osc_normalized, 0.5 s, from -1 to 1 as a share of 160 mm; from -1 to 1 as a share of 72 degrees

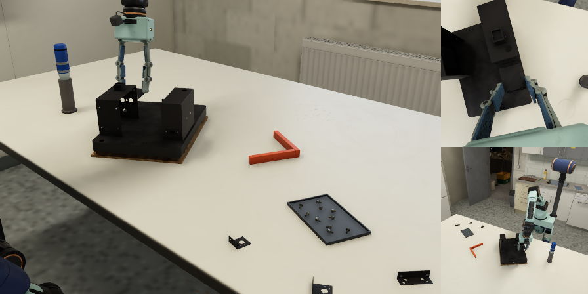R 556 -5 118, -23 -15 -96, -54 84 -1, 55. Base. Camera -207 -1054 514, 66 62 -42, 68 -73 0

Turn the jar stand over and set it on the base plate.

[0.001, 0.000, -0.151, 0.000, 0.000, 0.000, 0.34, 0.000, 0.000, 0.000]
